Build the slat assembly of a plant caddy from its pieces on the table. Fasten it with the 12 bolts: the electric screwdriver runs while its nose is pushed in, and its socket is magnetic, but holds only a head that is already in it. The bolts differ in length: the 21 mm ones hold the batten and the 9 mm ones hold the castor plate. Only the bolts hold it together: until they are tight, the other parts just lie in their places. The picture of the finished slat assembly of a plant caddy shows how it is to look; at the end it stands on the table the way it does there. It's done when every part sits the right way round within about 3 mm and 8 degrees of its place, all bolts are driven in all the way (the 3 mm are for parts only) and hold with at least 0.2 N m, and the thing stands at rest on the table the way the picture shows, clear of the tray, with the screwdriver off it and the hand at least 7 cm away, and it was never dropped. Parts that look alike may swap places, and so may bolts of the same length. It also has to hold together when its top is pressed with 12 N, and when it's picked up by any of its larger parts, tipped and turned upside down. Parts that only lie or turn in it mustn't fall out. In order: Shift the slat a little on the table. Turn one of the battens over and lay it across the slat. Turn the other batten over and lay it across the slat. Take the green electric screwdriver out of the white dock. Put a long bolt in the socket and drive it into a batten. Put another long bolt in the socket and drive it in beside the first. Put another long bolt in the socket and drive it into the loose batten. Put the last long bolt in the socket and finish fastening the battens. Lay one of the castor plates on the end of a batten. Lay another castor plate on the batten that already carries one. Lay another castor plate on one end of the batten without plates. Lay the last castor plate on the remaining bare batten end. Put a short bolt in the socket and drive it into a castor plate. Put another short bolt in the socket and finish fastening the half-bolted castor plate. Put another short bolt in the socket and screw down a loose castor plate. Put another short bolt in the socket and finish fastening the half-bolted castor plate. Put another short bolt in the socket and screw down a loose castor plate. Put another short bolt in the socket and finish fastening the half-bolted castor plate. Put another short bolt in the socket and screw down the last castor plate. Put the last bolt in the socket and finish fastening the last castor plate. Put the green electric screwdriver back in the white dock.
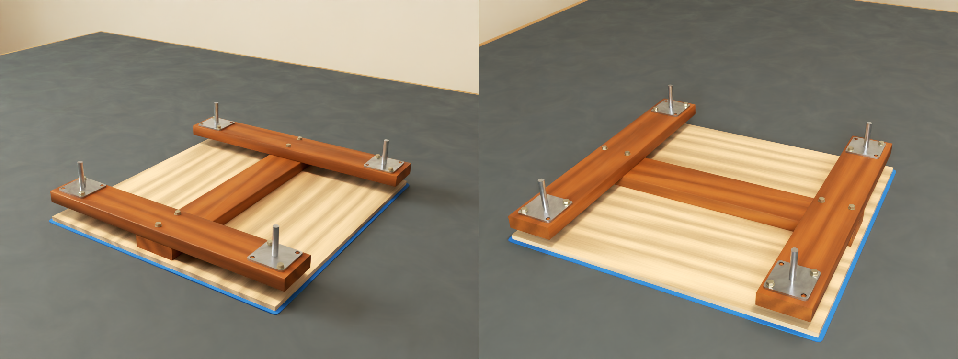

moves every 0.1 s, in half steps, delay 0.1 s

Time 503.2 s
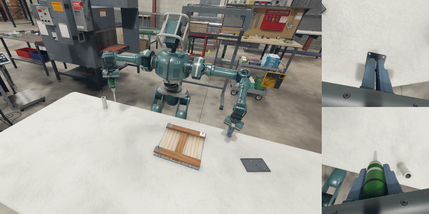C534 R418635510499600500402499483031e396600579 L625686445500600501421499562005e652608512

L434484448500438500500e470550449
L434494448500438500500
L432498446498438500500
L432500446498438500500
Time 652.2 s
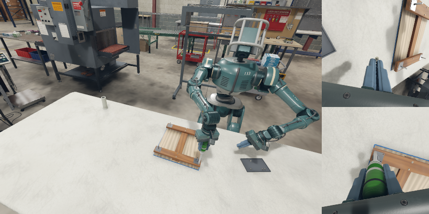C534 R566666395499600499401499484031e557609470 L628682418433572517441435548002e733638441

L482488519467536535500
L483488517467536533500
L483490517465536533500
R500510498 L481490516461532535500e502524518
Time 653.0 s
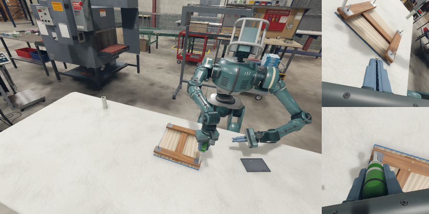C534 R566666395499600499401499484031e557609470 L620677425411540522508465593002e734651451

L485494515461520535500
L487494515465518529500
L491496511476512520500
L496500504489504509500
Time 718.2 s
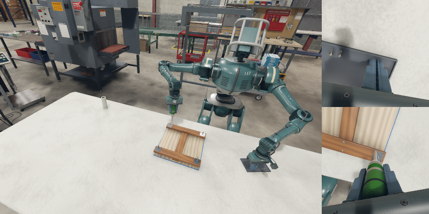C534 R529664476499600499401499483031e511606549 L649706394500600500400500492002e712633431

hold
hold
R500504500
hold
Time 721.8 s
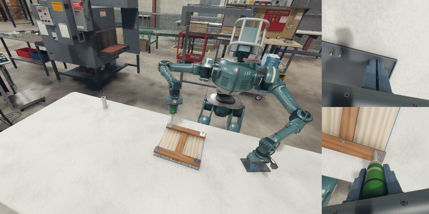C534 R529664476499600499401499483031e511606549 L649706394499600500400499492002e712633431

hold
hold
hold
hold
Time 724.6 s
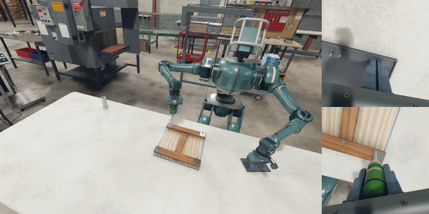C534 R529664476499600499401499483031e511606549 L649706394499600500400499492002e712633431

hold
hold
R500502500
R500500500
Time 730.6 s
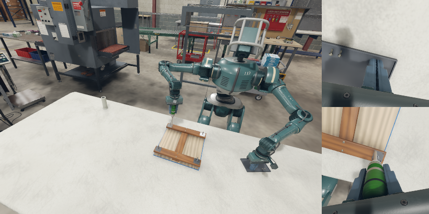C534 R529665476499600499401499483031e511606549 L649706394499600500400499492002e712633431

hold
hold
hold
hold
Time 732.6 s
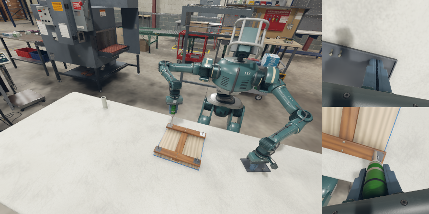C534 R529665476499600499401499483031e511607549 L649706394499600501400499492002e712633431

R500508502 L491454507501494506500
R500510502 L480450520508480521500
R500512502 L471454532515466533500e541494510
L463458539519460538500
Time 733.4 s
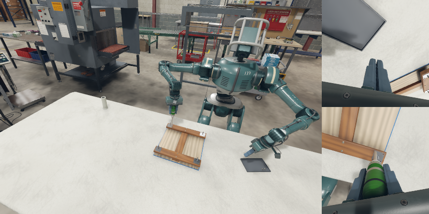C534 R529666476499600499401498483031e511607549 L635687409449585515426466442002e727634436

L460470543533466537500
L462472543537470535500
R500508502 L462474541541472536500
L465478539543472536500
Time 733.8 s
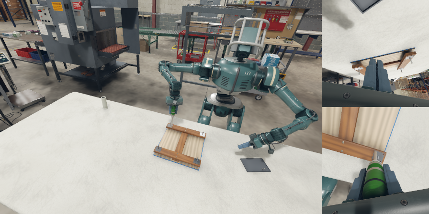C534 R529666476499600499401499483031e511607549 L627681418427565522449469420002e732640442

L464482541545476534500e514532527
R500508500 L464484541547480534500
L467486537545484532500
R500508500 L473488532540486527500
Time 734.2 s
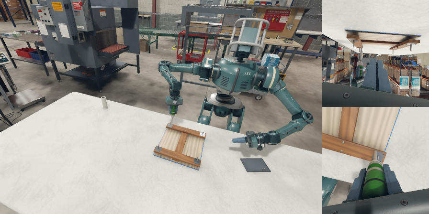C534 R529666476499600499401499483031e511607549 L620677426410535526469490406002e734648449

L480490524528490520500
L489496511513496509500
R500508502 L496500504504500502500
hold
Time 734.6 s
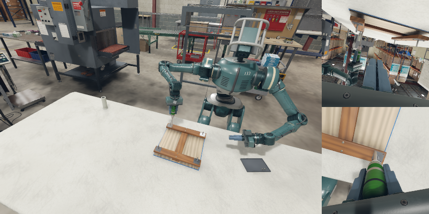C534 R529666476499600499401499483031e511607549 L617675430406523526474501404002e733653452

R500508500
hold
R500508500
R500508502
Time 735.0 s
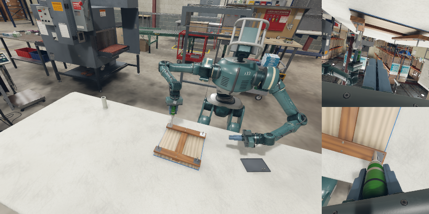C534 R529666476499600499401499483031e511607549 L617675430406523526473500404002e733653452

hold
hold
hold
hold
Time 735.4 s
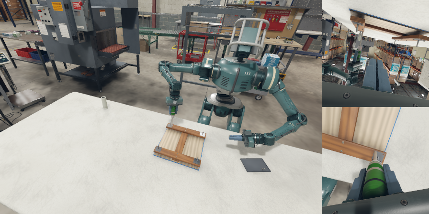C534 R529666476499600499402498482031e511607549 L617675430406523526473500404002e733653452

hold
hold
hold
hold
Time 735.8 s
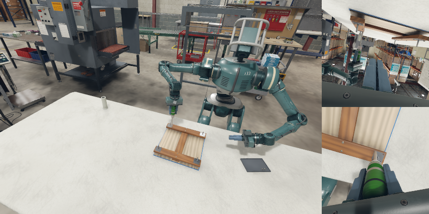C534 R529666476499600498401498483031e511607549 L617675430406523526473500404002e733653452

hold
hold
hold
hold
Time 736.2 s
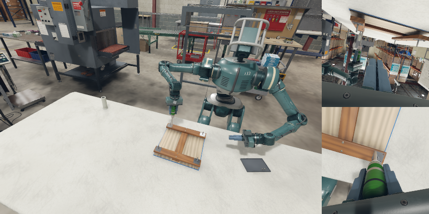C534 R529666476499600498401498483031e511607549 L617675430406523526473500404002e733653452

hold
hold
hold
hold
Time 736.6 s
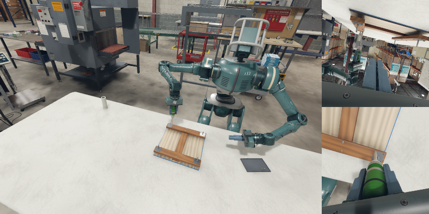C534 R529666476499600498401498483031e511607549 L617675430406523526473500404002e733653452

hold
hold
R500504500
R500498500
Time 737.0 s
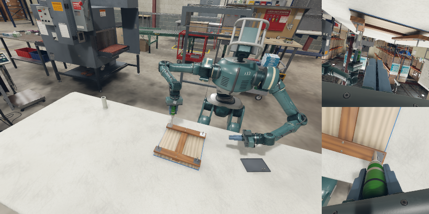C534 R529666476499600499401499483031e511607549 L617675430406523526473500404002e733653452

R500496500
hold
R500502502
R500506502
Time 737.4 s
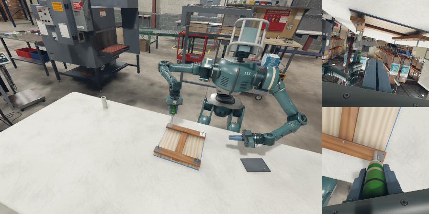C534 R529665476499600499401499483031e511607549 L617675430406523526473500404002e733653452

R500508500
R500512500
hold
hold
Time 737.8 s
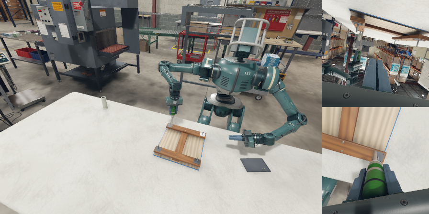C534 R529666476499600499402499482031e511607549 L617675430406523526473500404002e733653452

hold
hold
hold
hold
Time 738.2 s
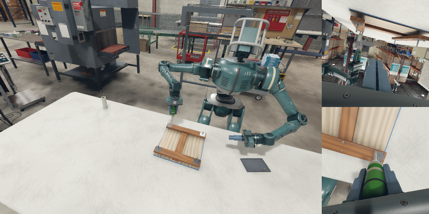C534 R529666476499600499401499483031e511607549 L617675430406523526473500404002e733653452

hold
hold
hold
hold
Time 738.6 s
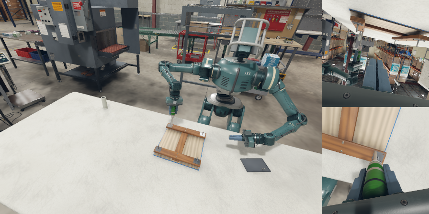C534 R529666476499600499401499483031e511607549 L617675430406523526473500404002e733653452

hold
hold
hold
hold
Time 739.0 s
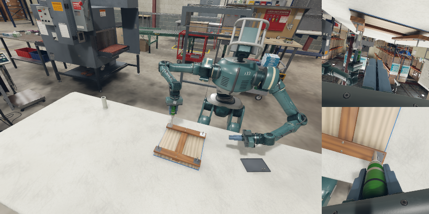C534 R529666476499600499401499483031e511607549 L617675430406523526473500404002e733653452

hold
hold
hold
hold
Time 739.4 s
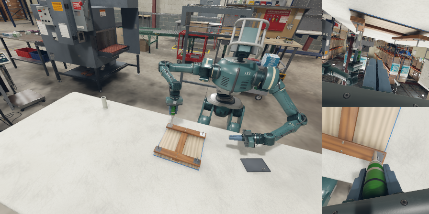C534 R529666476499600499401499483031e511607549 L617675430406523526473500404002e733653452

hold
hold
hold
hold
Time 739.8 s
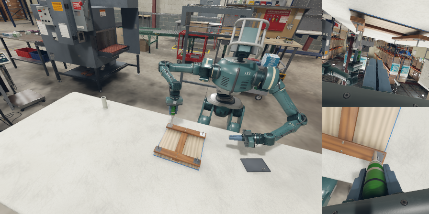C534 R529666476499600499401499483031e511607549 L617675430406523526473500404002e733653452

hold
hold
hold
hold
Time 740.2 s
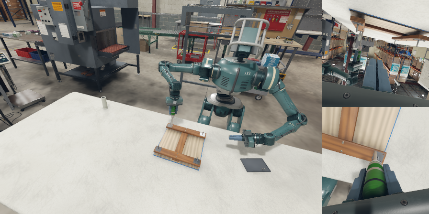C534 R529666476499600499401499483031e511607549 L617675430406523526473500404002e733653452

hold
hold
hold
hold
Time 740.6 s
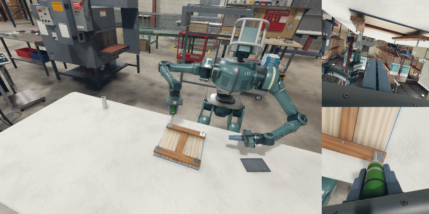C534 R529666476499600499401499483031e511607549 L617675430406523526473500404002e733653452

hold
hold
hold
hold
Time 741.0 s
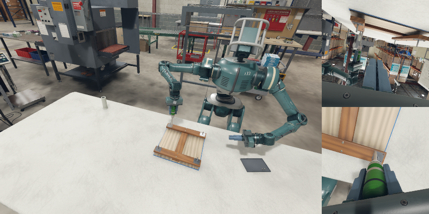C534 R529666476499600499401499483031e511607549 L617675430406523526473500404002e733653452

hold
hold
hold
hold
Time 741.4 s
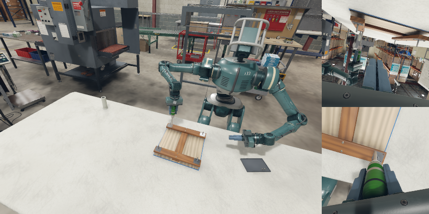C534 R529666476499600499401499483031e511607549 L617675430406523526473500404002e733653452

hold
hold
hold
hold
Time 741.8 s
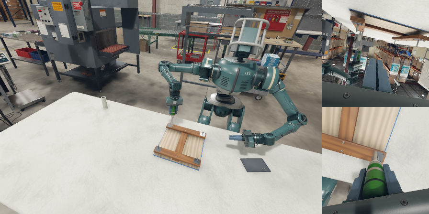C534 R529666476499600499401499483031e511607549 L617675430406523526473500404002e733653452

hold
hold
hold
hold
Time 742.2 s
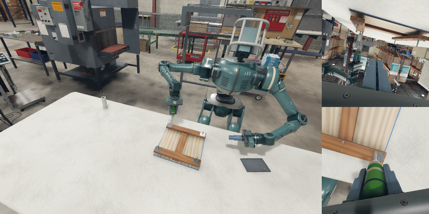C534 R529666476499600499401499483031e511607549 L617675430406523526473500404002e733653452

hold
hold
hold
hold
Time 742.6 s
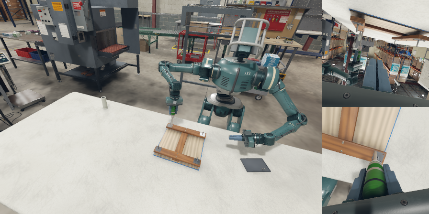C534 R529666476499600499401499483031e511607549 L617675430406523526473500404002e733653452

hold
hold
hold
hold
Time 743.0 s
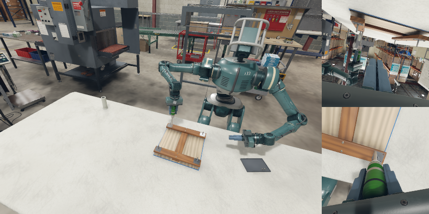C534 R529666476499600499401499483031e511607549 L617675430406523526473500404002e733653452

hold
hold
hold
hold
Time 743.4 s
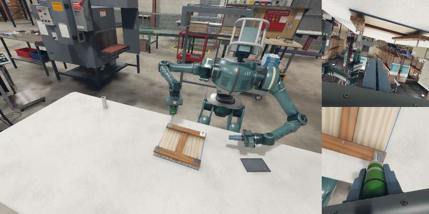C534 R529666476499600499401499483031e511607549 L617675430406523526473500404002e733653452

hold
hold
hold
hold
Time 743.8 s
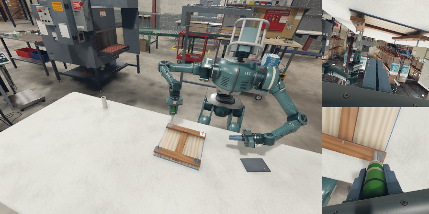C534 R529666476499600499401499483031e511607549 L617675430406523526473500404002e733653452

hold
hold
hold
hold
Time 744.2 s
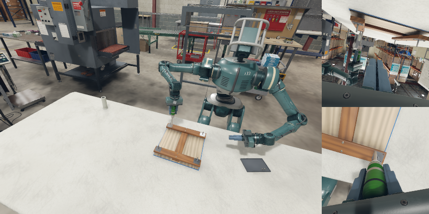C534 R529666476499600499401499483031e511607549 L617675430406523526473500404002e733653452

hold
R500488502 L488504503
R502464500 L475506506
R517440491e499482486 L471506508
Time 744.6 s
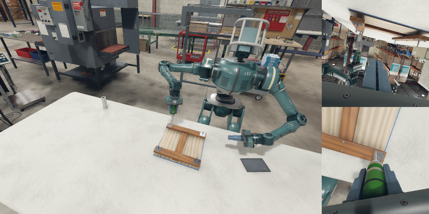C534 R530661476499600499401499483031e511607549 L613676430406523526473501404002e731654452

R538426477 L473506508
R559438463 L480506504
R576458454e500482426 L484506503
R585464449 L486504503e493508493
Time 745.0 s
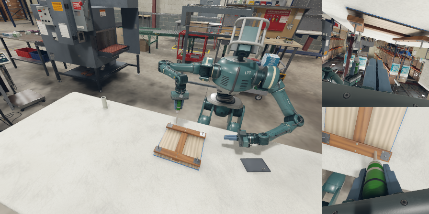C534 R544649467499600499401499483031e511602537 L609677432406523526473500404002e727654451

R587466449e514478411 L488504505
R586466451
R586464453
R586466453
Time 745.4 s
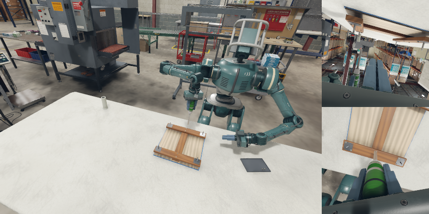C534 R561642458499600499401499483031e515597517 L608678432406523526473500404002e726656450

R584468451 L500500500
R587474449
R589480449e553474418 L500500500
R589488449
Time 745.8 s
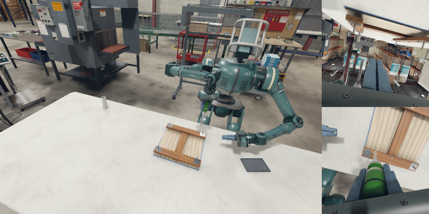C534 R580637447499600500401499483031e526592497 L608678432406523526473500404002e726656450

R589494449
R589498449
R586498451
R572500460
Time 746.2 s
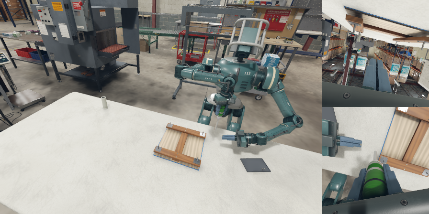C534 R602636434499600500401499483031e541590481 L608678432406523526473500404002e726656450

R553504470e545494470
R528510482
R511514493
R502512498
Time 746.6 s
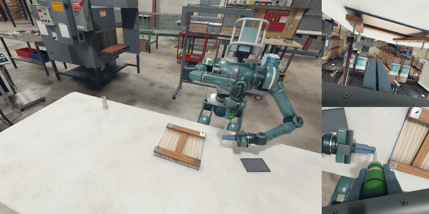C534 R608638431499600499401499483031e548590476 L608678432406523526473500404002e726656450

hold
hold
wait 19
R500500502
R500504504
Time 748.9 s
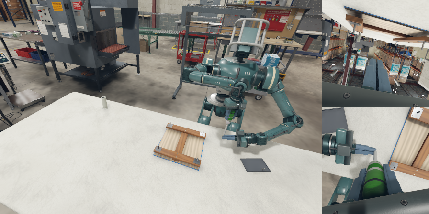C534 R608639431499600499401499483031e548591476 L608678432406523526473500404002e726656450

R500506504
R500506504
R500506504
R500506504
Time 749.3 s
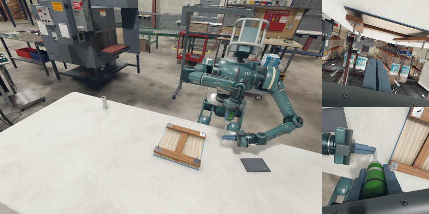C534 R608641432499600499401499483031e547592477 L608678432406523526473500404002e726656450

R500504502
R500502500
hold
hold
L500498500
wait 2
